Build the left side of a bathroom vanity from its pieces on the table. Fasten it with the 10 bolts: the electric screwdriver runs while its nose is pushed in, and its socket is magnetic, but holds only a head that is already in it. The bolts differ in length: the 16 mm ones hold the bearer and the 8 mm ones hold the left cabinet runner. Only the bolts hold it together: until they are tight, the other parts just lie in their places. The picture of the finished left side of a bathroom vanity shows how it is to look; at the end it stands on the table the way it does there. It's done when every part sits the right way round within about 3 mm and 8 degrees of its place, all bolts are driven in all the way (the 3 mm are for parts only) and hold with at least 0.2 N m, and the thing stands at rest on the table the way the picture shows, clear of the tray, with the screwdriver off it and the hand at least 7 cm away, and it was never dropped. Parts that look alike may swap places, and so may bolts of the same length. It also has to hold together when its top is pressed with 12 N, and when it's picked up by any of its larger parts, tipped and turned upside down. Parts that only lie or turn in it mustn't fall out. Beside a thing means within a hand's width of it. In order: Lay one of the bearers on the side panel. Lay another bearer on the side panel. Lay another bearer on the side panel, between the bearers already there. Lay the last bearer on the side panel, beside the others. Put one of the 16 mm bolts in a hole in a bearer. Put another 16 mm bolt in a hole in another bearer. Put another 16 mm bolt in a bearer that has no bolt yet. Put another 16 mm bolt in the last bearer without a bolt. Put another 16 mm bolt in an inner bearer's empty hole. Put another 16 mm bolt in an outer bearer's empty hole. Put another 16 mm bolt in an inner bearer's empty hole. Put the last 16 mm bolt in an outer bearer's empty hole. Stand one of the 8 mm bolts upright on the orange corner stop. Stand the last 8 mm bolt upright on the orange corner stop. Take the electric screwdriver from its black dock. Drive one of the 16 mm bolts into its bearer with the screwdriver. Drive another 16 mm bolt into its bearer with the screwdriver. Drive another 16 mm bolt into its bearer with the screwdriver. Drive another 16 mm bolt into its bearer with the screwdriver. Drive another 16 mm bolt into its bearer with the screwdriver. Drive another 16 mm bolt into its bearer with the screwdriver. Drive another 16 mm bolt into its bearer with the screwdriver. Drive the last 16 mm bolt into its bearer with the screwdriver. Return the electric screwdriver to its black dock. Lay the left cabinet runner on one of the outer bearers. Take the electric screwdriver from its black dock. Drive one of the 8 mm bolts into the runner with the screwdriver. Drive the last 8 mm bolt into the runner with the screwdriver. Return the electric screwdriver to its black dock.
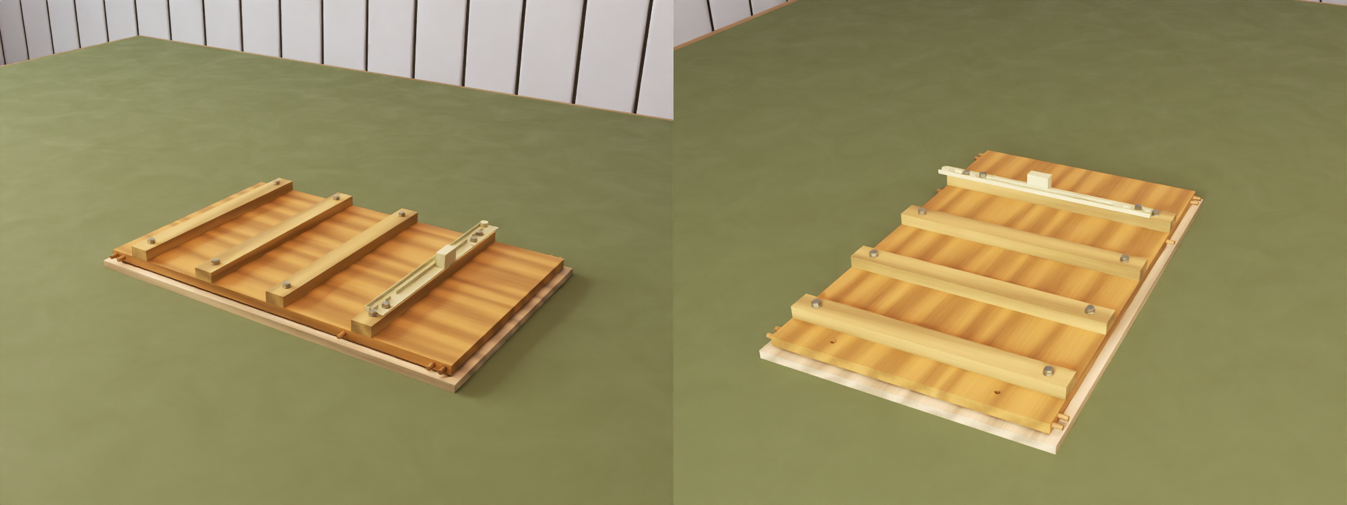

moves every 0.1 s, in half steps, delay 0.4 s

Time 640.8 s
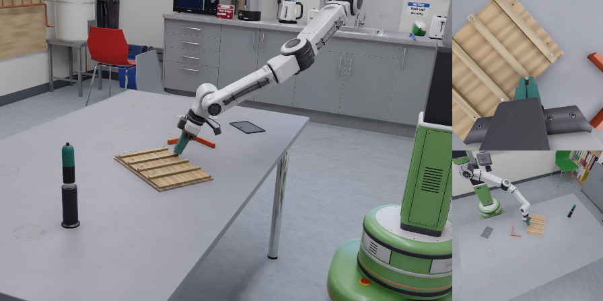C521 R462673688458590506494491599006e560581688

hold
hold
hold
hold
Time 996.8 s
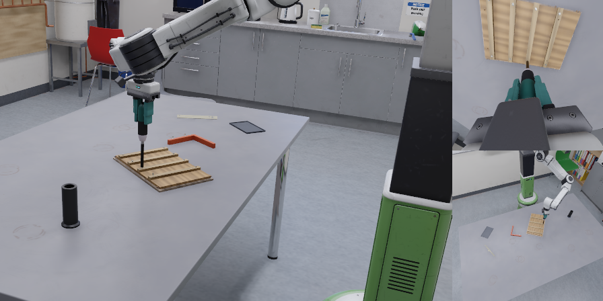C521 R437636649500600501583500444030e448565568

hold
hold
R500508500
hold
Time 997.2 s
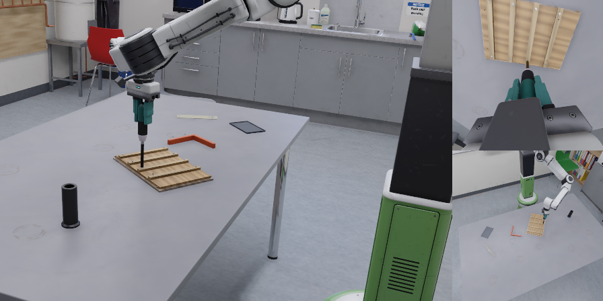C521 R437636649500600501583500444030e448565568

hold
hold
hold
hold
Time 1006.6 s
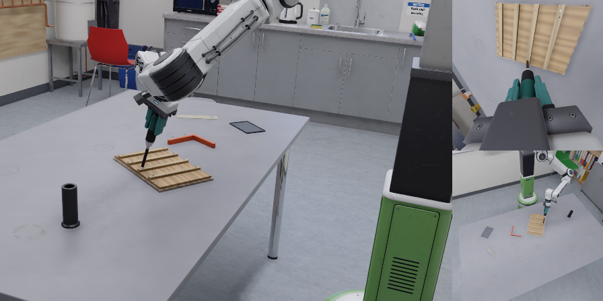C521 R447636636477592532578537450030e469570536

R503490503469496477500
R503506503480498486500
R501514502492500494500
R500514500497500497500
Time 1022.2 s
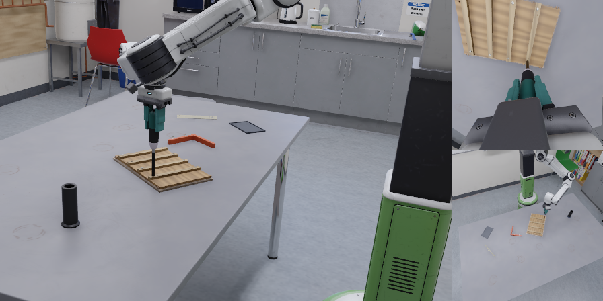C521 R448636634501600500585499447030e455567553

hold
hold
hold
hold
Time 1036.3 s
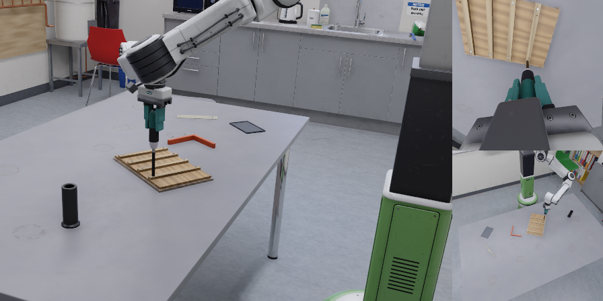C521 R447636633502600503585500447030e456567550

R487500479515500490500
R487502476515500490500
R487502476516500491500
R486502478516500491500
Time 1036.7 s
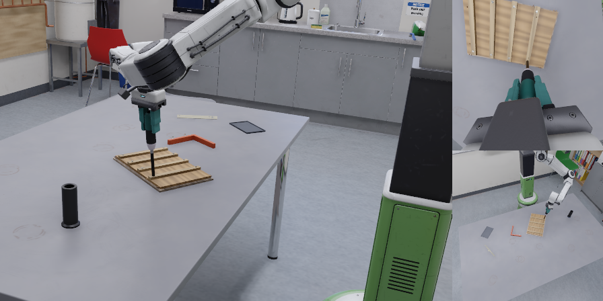C521 R445636629508599514585500447030e463568541

R486502478513500491500
R486504481513500491500
R491504484513498491500
R495500491507498496500
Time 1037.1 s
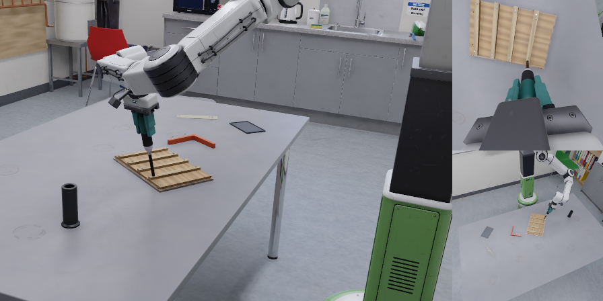C521 R442637624515595526585500447030e470571535

R499496498
R497490500
R497480497
R498462491
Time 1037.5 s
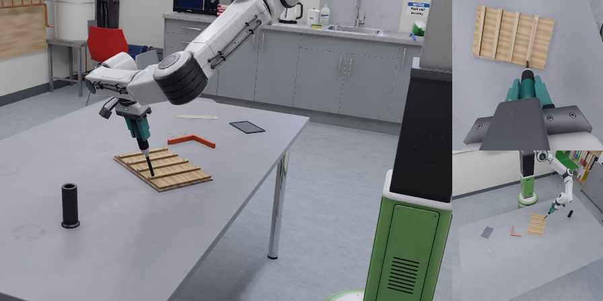C521 R440638621521591535585500448030e474573533

R491450481500498500500e491470481
R476442463494494500500
R463444445489490502500
R459448435487488503500
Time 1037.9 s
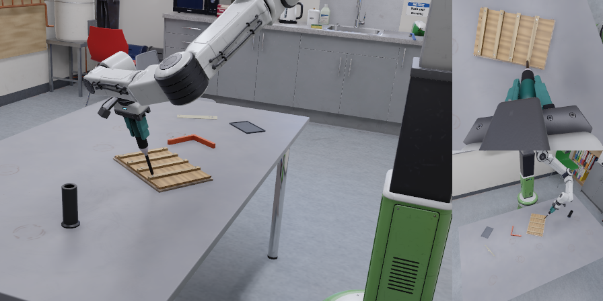C521 R439634620521591535585501448030e474571532

R461454431486486502500
R460458429486486502500
R461460428487486503500e500452476
R458460428485486505500
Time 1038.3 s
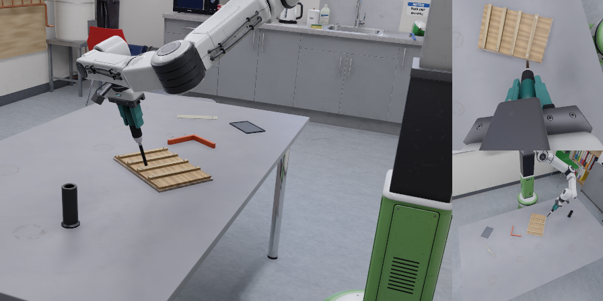C521 R433624611518593531588499452030e472562527

R455462427485484505500
R457466432485484505500
R458468430485486505500
R457470429487486506500e501460486
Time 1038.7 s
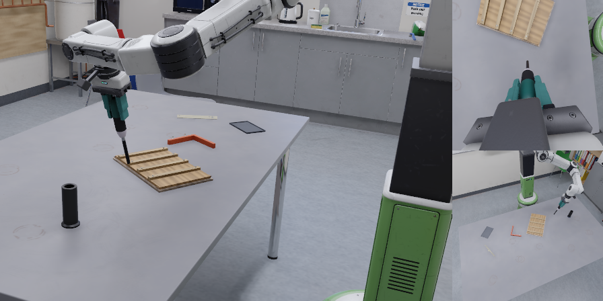C521 R425615596513596523592496462030e472552521

R455472427487484506500
R457474429487484506500
R458480433487484506500
R461486433487484506500
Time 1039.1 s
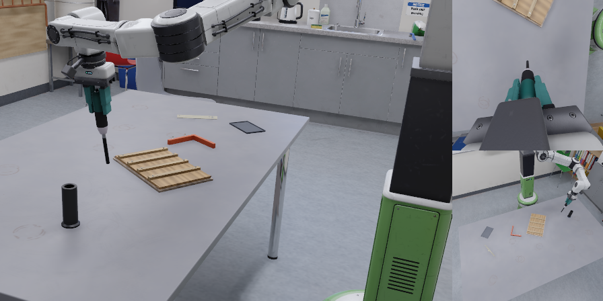C521 R415609581508599513596496473030e472545518

R467504441490488506500e499486496
R480534462494494505500
R493560482497496503500
R500572494
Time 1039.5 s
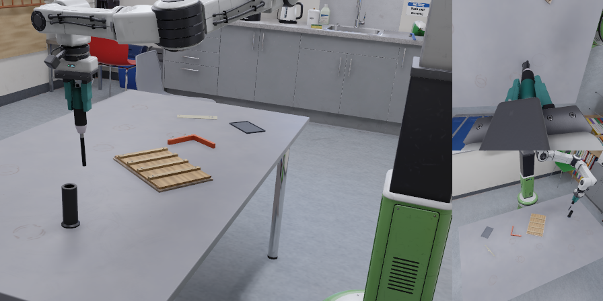C521 R406604566502600505599498485030e472539517

R502574496500500500500
R500574500e499534514
R498570501
R500560503
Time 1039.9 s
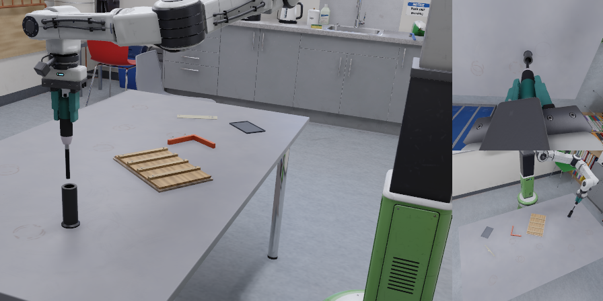C521 R402613559500600500599501490030e473544517

R501548502
R501530502
R502516499
R502506499
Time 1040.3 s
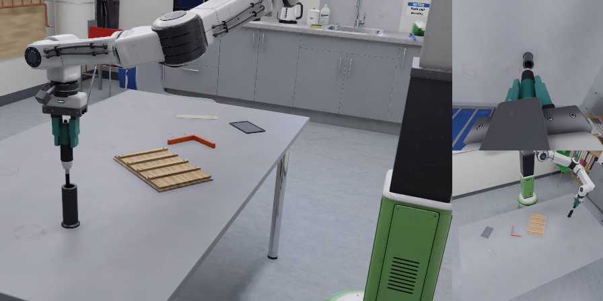C521 R402629559500600501599500490030e473552520

hold
hold
hold
hold
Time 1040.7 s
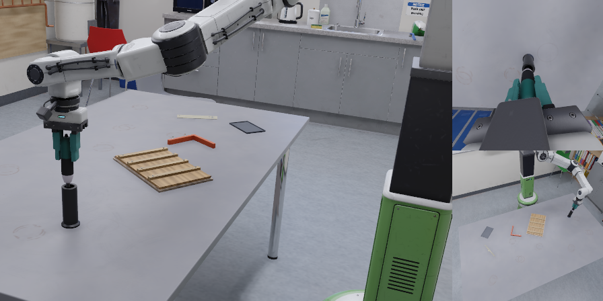C521 R402636559500600501599501490030e473554522

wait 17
R503498500
R506498500
R505500503
R503502503
R501508502
R502512499
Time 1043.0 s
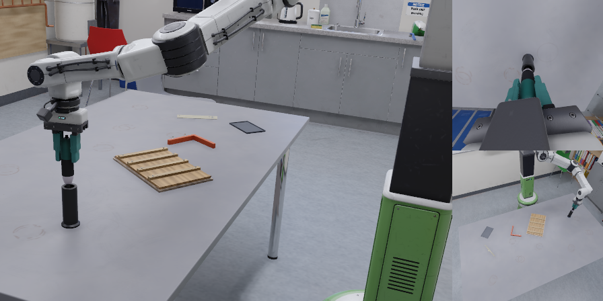C521 R403636559499600501599501490030e473554521

R501512502
R500510503
R501508502
R502506499
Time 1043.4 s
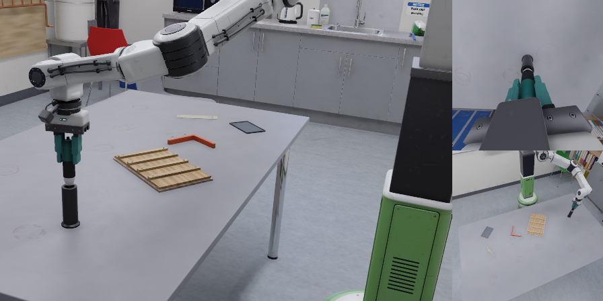C521 R403638559500600501599501490030e473556522

R502504499
hold
R501502502
hold
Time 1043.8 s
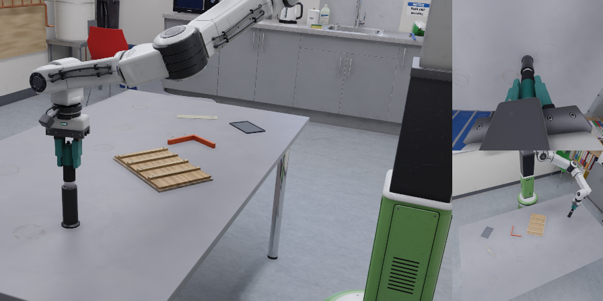C521 R403640559499600500599501490030e473557522

hold
hold
hold
hold
hold
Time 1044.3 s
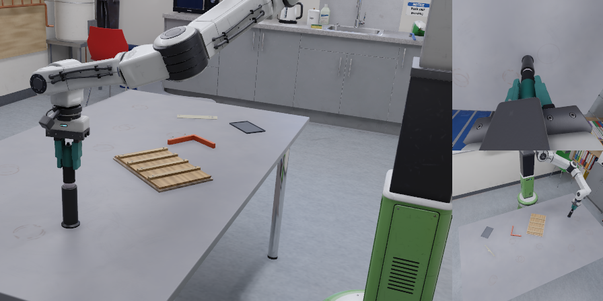C521 R403640559499600500599501490030e473557522

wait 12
R503498500502500499526
R503500500
hold
hold
hold
hold
hold
hold
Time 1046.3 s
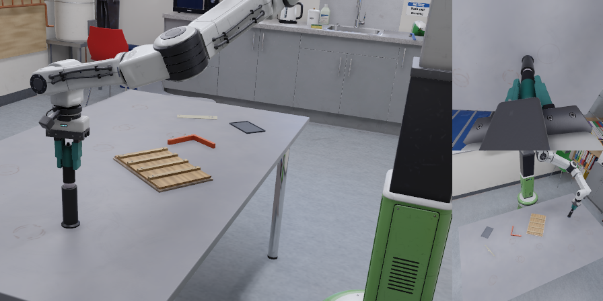C521 R403640559499600501599501490036e474557522

hold
hold
hold
hold
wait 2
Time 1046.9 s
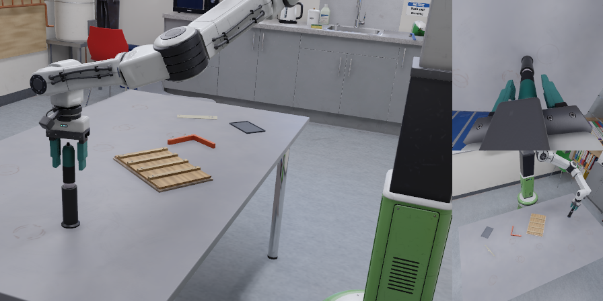C521 R403640559500600501599501490056e474557522

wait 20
R500492500
R501484502
R503466500e498476489
R504448499
R502426499
R500410500
R498412501
R498426501
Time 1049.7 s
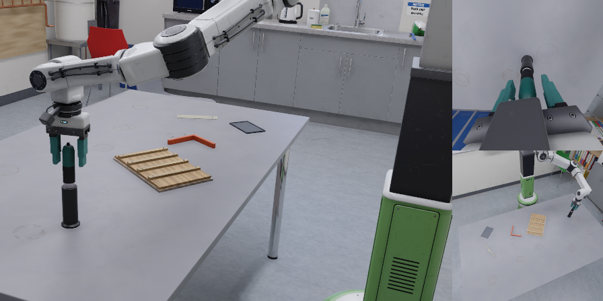C521 R403635559499600501599501490056e474553520

R498450501e495468494
R500470500
R500486500
hold
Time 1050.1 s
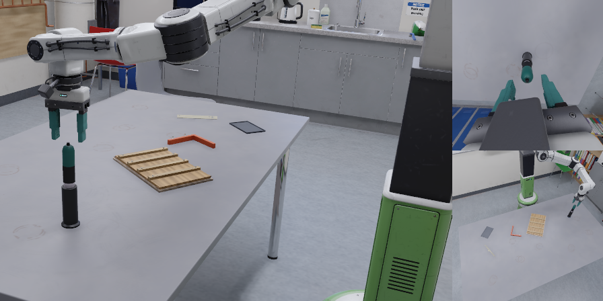C521 R403618559499600501599501490056e474545517

hold
hold
hold
hold
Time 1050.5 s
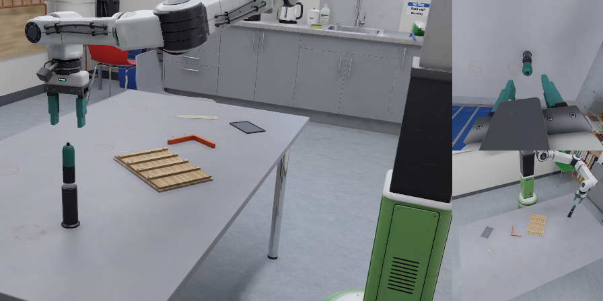C521 R403612559499600501599501490056e473542516

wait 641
B502495500
B506487500
B509478500
R500500503 B512470500
B515463500
B518456499
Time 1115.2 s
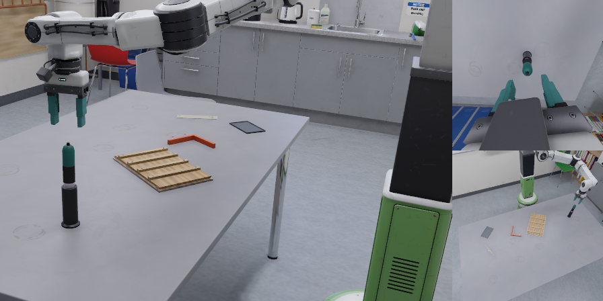C521 R403612560500600501599501490056e473542519

B521450499
B523445500
B525442500
B526439499
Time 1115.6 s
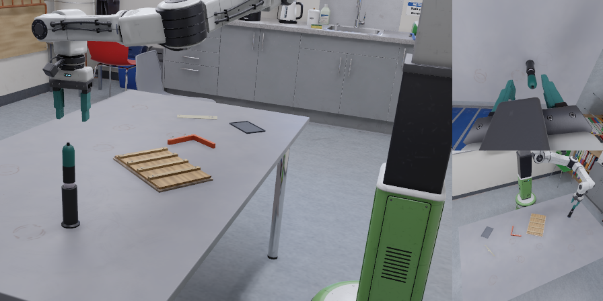C521 R403612577500600501599501490056e473542537

B526437499
B526438500
B525440500
B524442499
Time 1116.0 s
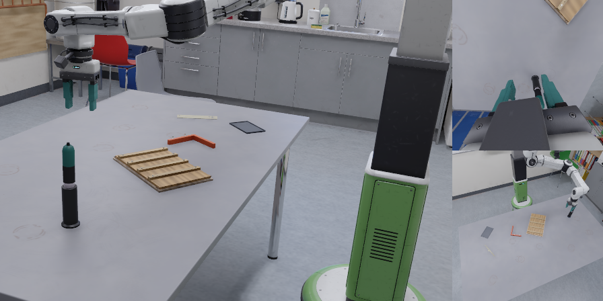C521 R401612604500600501599501489056e471542565

B522446499
B520451500
B518457500
B515464500
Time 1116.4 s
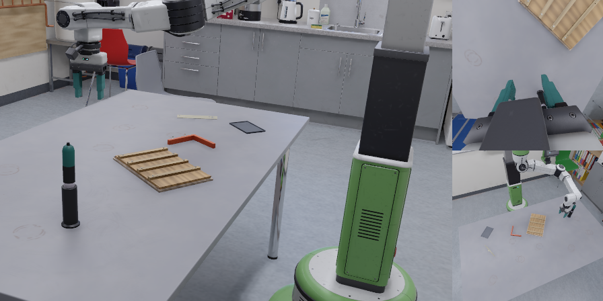C521 R400612634500600501599501489056e470542594

B512472500
B508480500
B504489500
hold
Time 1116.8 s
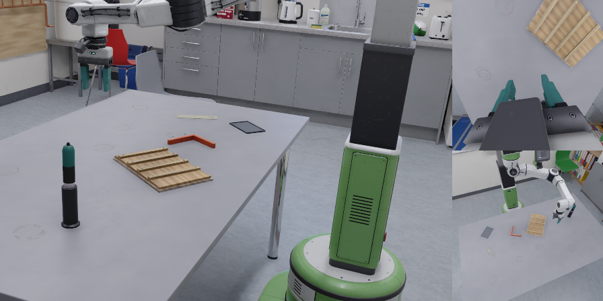C521 R400612656500600501599501489056e469542615

hold
hold
hold
hold
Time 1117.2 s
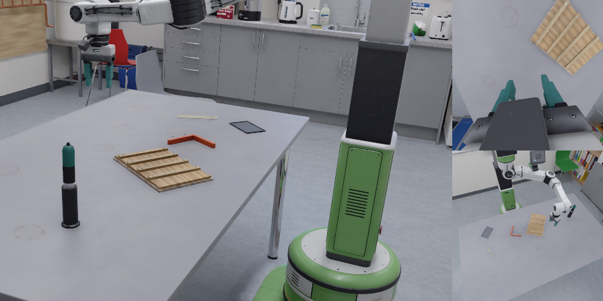C521 R399612664500600501599501489056e469542621

hold
hold
hold
hold
hold
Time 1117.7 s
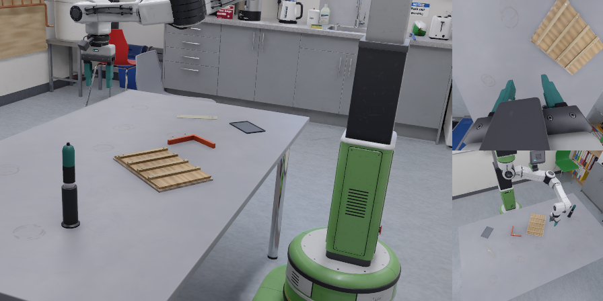C521 R399612664500600501599501489056e469542621

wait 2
R500502500
R500514500
R500530500e500532500
R500544500e500548497
R500552500e499556496
R500550500e499554496
R500546500e499550496
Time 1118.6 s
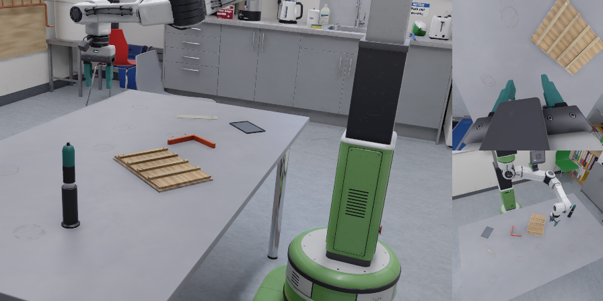C521 R399615664500600501599501489056e469545621

R500534500e499538496
R500518500
hold
hold
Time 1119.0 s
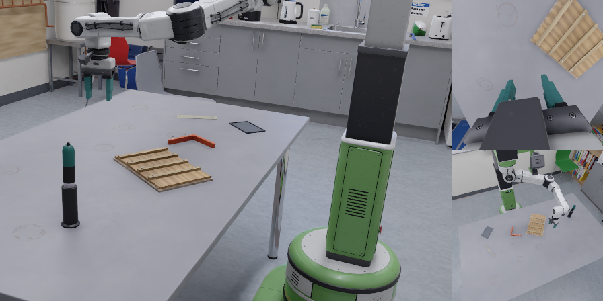C521 R399625664500600501599501489056e470556621

hold
hold
hold
hold
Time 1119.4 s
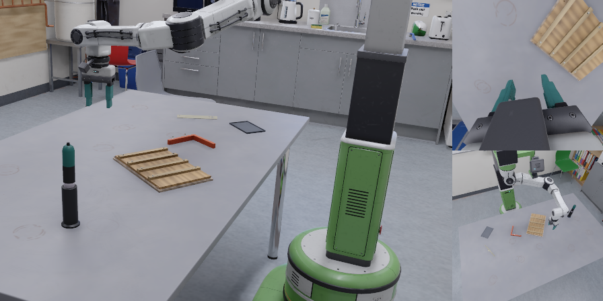C521 R399629664500600501599501489056e469558621

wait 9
R503498503500500500497
R504500510500498500507
R506500522500494500500
R509504540500488500500
R515506556500484500500
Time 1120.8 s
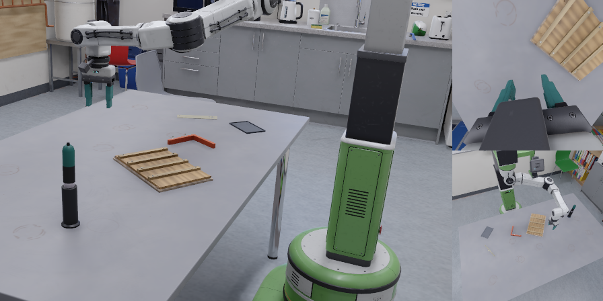C521 R399629664500600501599501489056e469558621

R522510577500478500500
R526510591500476500496e474514528
R526510597500474500500
R524510598500472500500
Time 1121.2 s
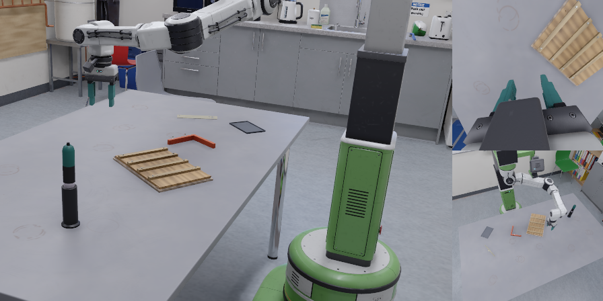C521 R401630672499600501600501497053e468560623

R527512601500472497500
R528512600500472497497e463522548
R530512598500472500500
R532512597500470500500
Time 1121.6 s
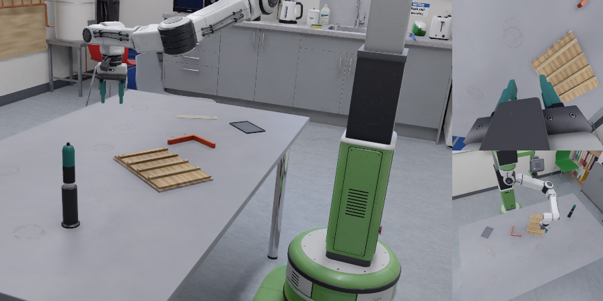C521 R407632692499600501599501517049e462564630

R533512599500470500500
R532512597500472500497e470524563
R536512593500472500500
R539514591500472500500
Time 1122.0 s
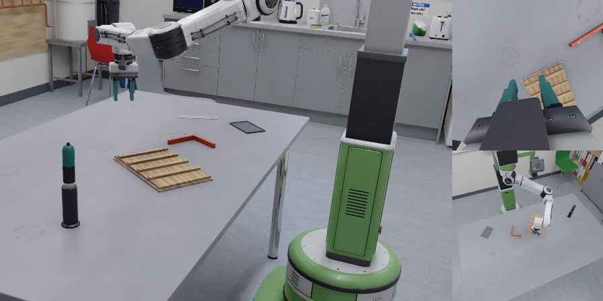C521 R413635713500600501593499537046e454570641

R542516591500472500500
R543514592500472500497e482526571
R542514588500472500507
R542516585501472502500
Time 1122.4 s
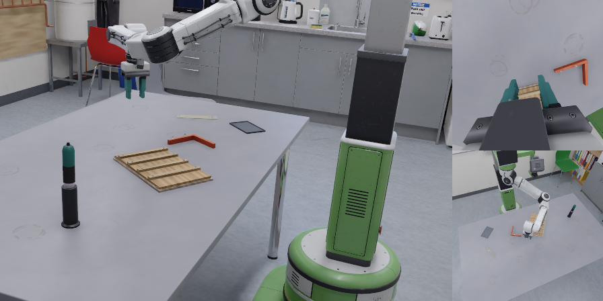C521 R422638736501600500581499558043e448576655

R546518587503470500500e495526573
R551520589502472499496
R551522589500472500500
R551522586500472500500
